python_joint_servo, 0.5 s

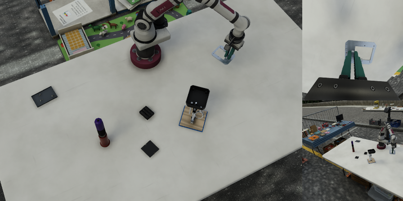R joints -46 34 88 -19 74 -86, 292 315 161, -6 -4 -100, -93 -36 7, 7. Camera 1059 -482 1519, -45 22 -87, 45 90 -1
arm.servo_j([-0.811, 0.587, 1.529, -0.336, 1.291, -1.499])
arm.gripper.move(0.007)

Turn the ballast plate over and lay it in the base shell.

arm.servo_j([-0.591, 0.511, 1.448, -0.411, 1.463, -1.395])
arm.gripper.move(0.000)
